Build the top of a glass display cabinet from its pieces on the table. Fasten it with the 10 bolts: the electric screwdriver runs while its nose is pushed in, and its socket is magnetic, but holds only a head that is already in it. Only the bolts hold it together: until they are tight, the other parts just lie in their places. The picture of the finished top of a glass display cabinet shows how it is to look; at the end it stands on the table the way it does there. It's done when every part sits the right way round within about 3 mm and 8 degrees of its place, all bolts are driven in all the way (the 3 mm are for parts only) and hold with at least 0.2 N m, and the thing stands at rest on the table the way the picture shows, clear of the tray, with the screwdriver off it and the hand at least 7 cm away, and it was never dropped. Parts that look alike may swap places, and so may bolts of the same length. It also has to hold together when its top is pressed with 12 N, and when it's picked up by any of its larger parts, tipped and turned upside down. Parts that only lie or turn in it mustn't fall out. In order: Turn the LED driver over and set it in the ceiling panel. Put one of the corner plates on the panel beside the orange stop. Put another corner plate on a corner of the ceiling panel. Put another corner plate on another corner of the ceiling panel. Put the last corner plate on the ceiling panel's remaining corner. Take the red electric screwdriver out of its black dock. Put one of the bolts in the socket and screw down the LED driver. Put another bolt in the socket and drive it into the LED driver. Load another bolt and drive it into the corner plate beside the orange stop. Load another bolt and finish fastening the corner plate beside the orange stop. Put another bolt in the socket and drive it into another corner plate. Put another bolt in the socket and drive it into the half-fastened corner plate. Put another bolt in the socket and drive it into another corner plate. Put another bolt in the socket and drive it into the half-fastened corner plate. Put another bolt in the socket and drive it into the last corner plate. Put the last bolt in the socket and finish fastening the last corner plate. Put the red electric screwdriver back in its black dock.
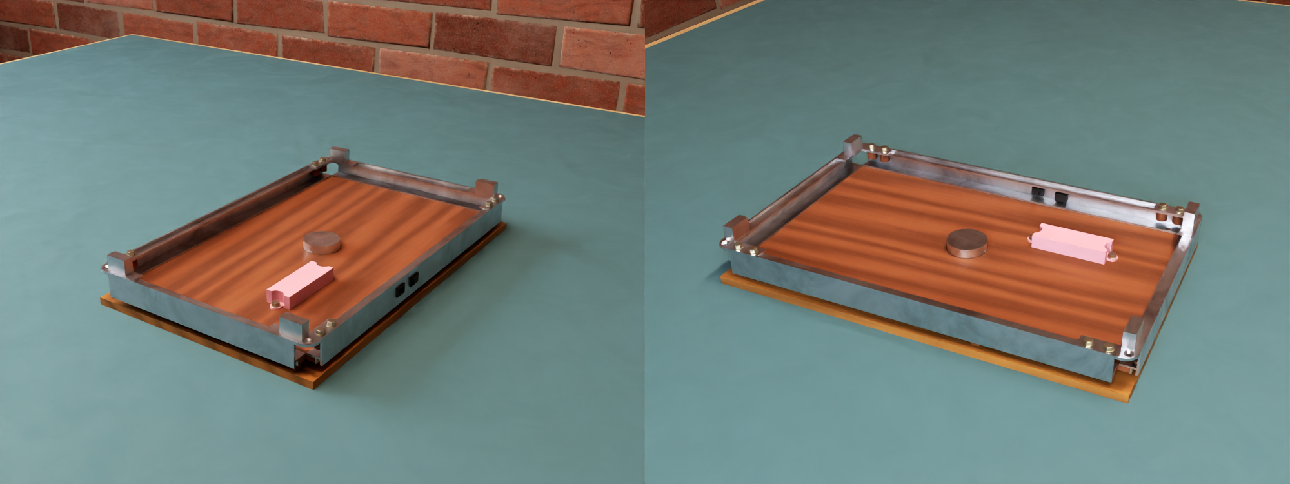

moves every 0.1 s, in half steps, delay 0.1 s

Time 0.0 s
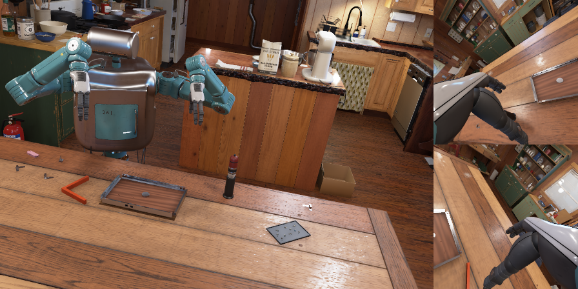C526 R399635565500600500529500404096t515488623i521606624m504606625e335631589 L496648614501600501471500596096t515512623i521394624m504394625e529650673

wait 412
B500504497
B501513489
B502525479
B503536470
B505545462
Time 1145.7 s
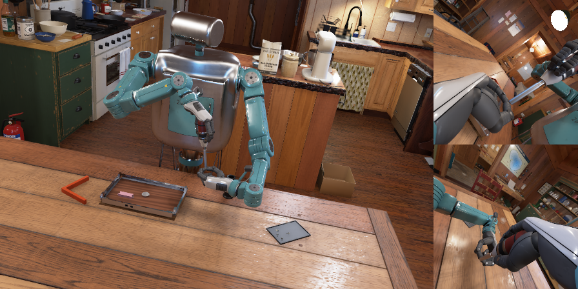C526 R509648565513599492563486424025t516525624i524566625m506566624e422638598 L513679564456492589589487543000t518461606i519449607m507455563e570669600

hold
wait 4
L499500501499500499500t501496498i501504498
Li501503498
L500500500493500495500t500497498
L500500497486502494500
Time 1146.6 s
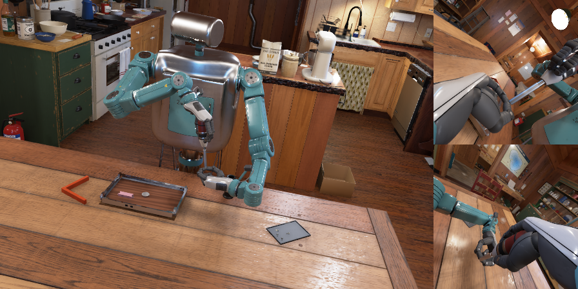C526 R509648565513599493563486424025t516525624i524566625m506566624e422638598 L513679564456494589589487543000t518461606i520449608m507455563e570669600

L502504496488502495500
L503512497
L504516499
L503516497t500497499m500500501
L501514499
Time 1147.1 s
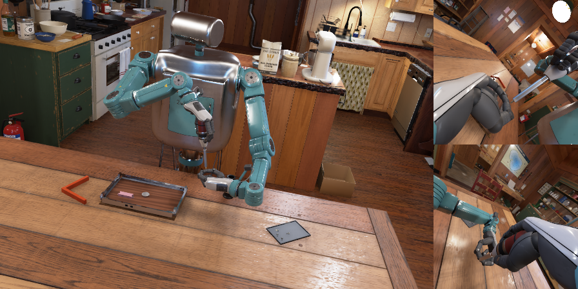C526 R509648565513599493563486424025t516525624i524566625m506566624e422638598 L514682563456501590589487543000t518461605i520450607m507455563e570668598

hold
hold
hold
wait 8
Rt502533487
hold
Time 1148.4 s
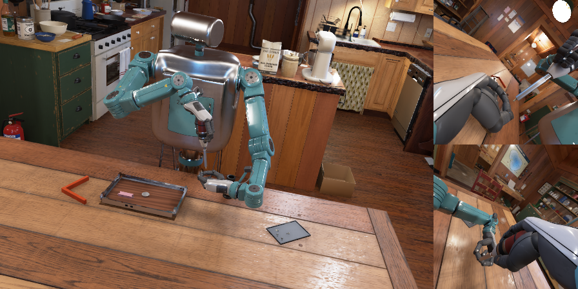C526 R509648565513599493563486424025t516525624i524566625m506566624e422638598 L514683563456501590589487543000t518460606i520450607m507455564e570668598

hold
hold
hold
hold
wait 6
B493504500
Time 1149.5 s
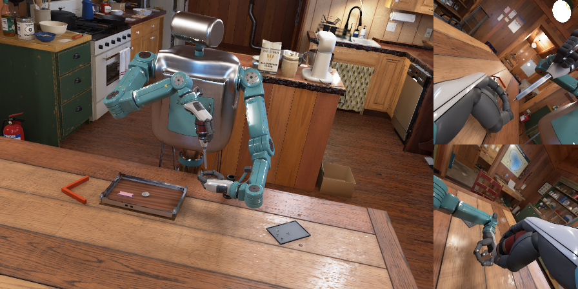C526 R509648565513599493563486424025t516525624i524566625m506566624e422638598 L514683563456501590589487543000t518460606i520450607m507455564e570668598

B480512500
B468520500
Rt503533487 B460526500
B457527500
B462524500
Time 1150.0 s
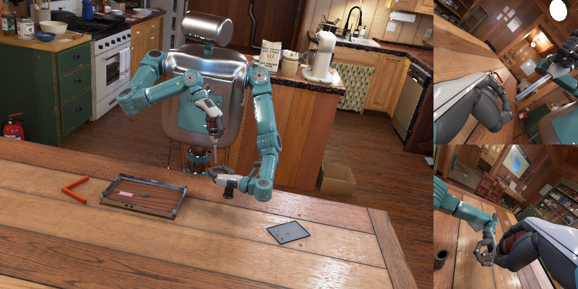C526 R520648578513599493563486424025t516525624i524566625m506566624e432638609 L525683576456501590589487543000t518460606i520450607m507455564e579668609

B473517500
B487508499
hold
L496502496
hold
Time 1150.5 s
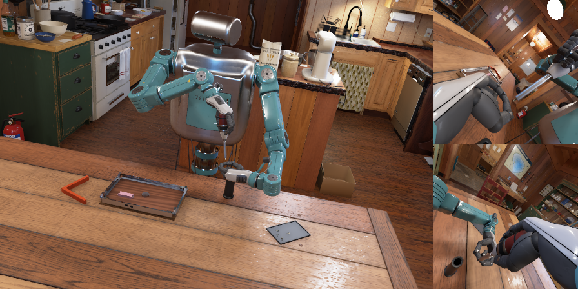C526 R527649586513599493563486424025t516525624i524566625m506566624e441638620 L532683585456501590589487543000t518460606i520450607m507455564e589668620

hold
hold
hold
hold
hold
hold
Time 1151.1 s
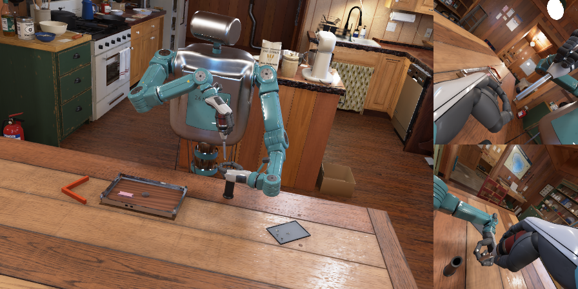C526 R528648587513599493563486424025t516525624i524566625m506566624e441638620 L533683585456501590589487543000t518460606i520450607m507455564e589668620

hold
hold
hold
hold
hold
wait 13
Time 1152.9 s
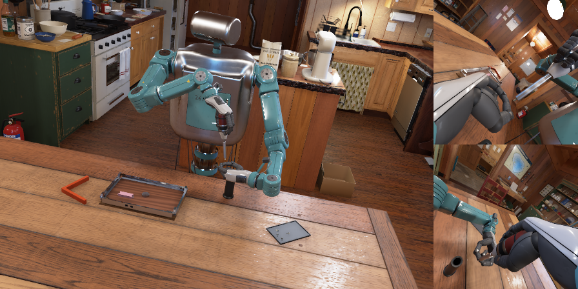C526 R528648587513599493563486424025t516525624i524566625m506566624e441638620 L533683585456501590589487543000t518460606i520450607m507455564e589668620

hold
hold
hold
hold
hold
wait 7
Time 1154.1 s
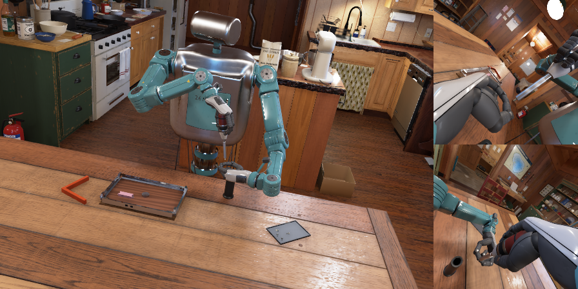C526 R528648587513599493563486424025t516525624i524566625m506566624e441638620 L533683585456501590589487543000t518460606i520450607m507455564e589668620

hold
hold
hold
hold
hold
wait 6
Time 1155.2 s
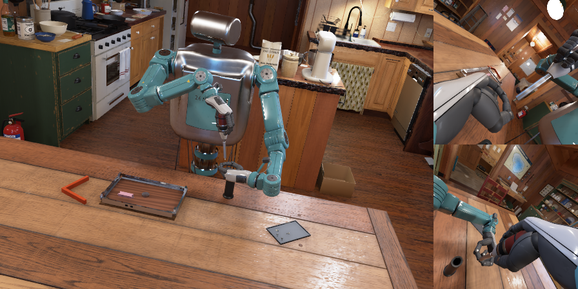C526 R528648587513599493563486424025t516525624i524566625m506566624e441638620 L533683585456501590589487543000t518460606i520450607m507455564e589668620

Rm500487494
hold
hold
hold
hold
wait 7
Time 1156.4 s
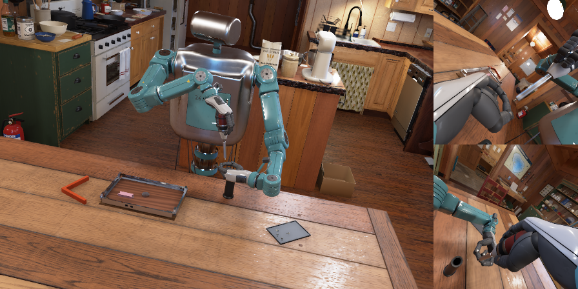C526 R528648587513599493563486424025t516525624i524566625m507566624e441638620 L533683585456501590589487543000t518460606i520450607m507455564e589668620

hold
Rt504533487
hold
hold
Rt503533487
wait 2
R496500501 L500500497
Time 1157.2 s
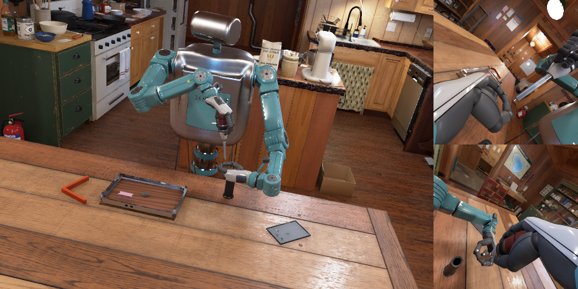C526 R528648587513599493563486424025t516525624i524566625m507566624e441638620 L533683585456501590589487543000t518460606i520450607m507455564e589668620

R473508500503502503500 L502502485496498498500
R446518500508506506500 L497504473492498494500i500502499m500501501
R425526500510508508500 L479510473482496486500t500499500i499500500m500501503
R415530501511508509500 L457516485473492482500t500503500i499494501m499500506
R408534502514510509500 L435522502463490477500t500505501i498491501m499501506
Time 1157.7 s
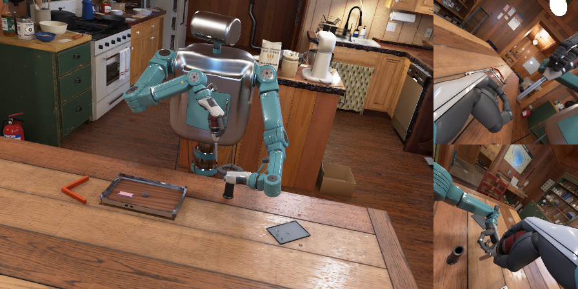C526 R515653587509600497560492421025t516525624i524566625m507566624e431640623 L530685580455512588587485547000t517460606i519449607m507456566e587665617

R402536502514510509500 L420526516457488474500i499492501
R401536501514510512500 L410524522453486475500m500500502
R401534501514510512500 L408522527452486476500m500500502
R404532501512510511500 L409524534450486478500m500500502
R404534501514510509500 L409526539450486478500m500500502
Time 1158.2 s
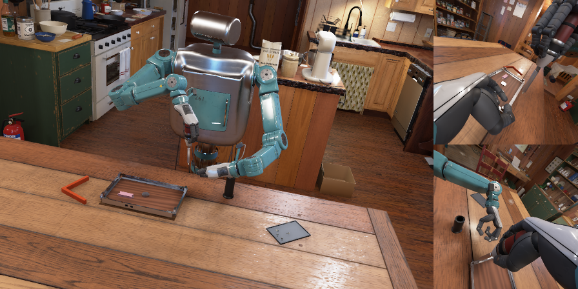C526 R492662587501600508554506416025t516525624i524566625m507566624e417642631 L510693583454551572579487560002t517465607i518440608m506456571e588672624

R402534502515510511500 L407524543449486479500m500500502
R401534501514510512500 L407522543447486480500m500500502
R401534501512510511500 L407522543444486483500
R401532501512510511500e455488540 L407522546443486484500
R402534502512510511500 L413522547444484486500
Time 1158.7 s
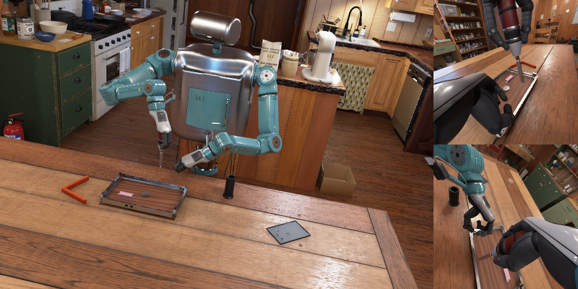C526 R463673588492597521544523413025t516525624i524566625m507566624e401642645 L483701594461588529569507572002t517465607i518440608m506457574e579680634

R405532499512510511500 L420526546444482486500
R411532500512508511500 L428526543448482487500
R419532500511508509500 L438524542452484489500
R435532502508506506500 L450522537457484491500e449510560
R452532503505506506500 L462522529464486492500e463504536
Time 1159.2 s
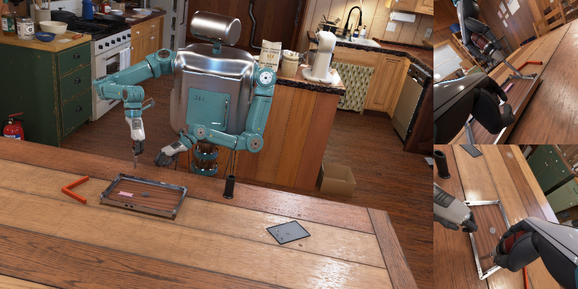C526 R439682589487594533534535413025t516525624i524566625m507566624e394640652 L464708604470594481561534572002t517465607i518440608m506457574e562687652

R473530503 L478514517478492496500
R487528504
R496516501501500501500t502533487
hold
hold
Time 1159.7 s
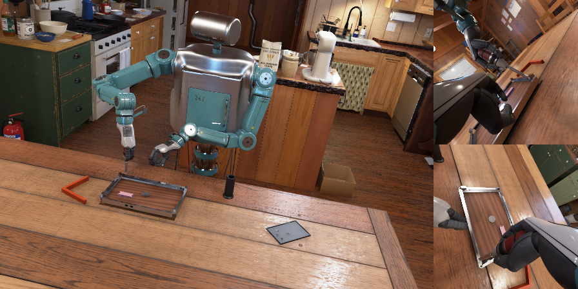C526 R433688590485592535532538413025t516525624i524566625m507566624e394642654 L460710606474591467558542570002t517465607i518440608m506457574e559687654

hold
hold
hold
hold
hold
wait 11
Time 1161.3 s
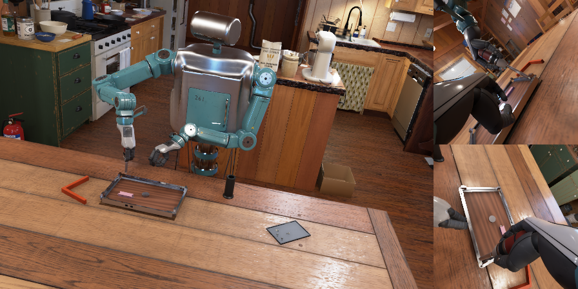C526 R433688590485592535532538413025t516525624i524566625m507566624e394642654 L460710606474591467558542570002t517465607i518440608m506457574e559687654

hold
hold
hold
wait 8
Rt503533487
hold
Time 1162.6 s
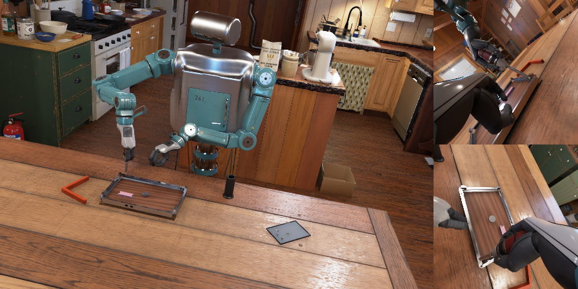C526 R433688590485592535532538413025t516525624i524566625m507566624e394642654 L460710606474591467558542570002t517465607i518440608m506457574e559687654

hold
hold
hold
hold
hold
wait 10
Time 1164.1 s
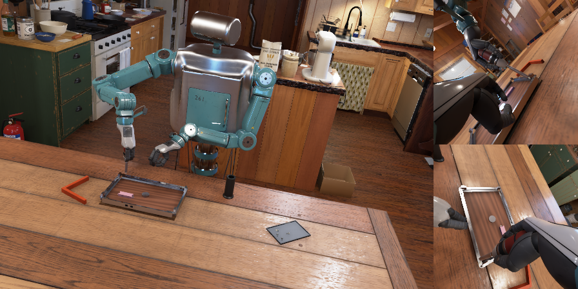C526 R433688590485592535532538413025t516525624i524566625m507566624e394642654 L460710606474591467558542570002t517465607i518440608m506457574e559687654

hold
hold
hold
hold
hold
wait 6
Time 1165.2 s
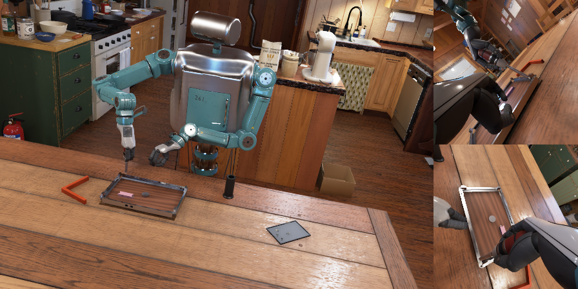C526 R433688590485592535532538413025t516525624i524566625m507566624e394642654 L460710606474591467558542570002t517465607i518440608m506457574e559687654

R500500500
R501506501499500499500
R503508503
R501506501
R500504500
R500504503
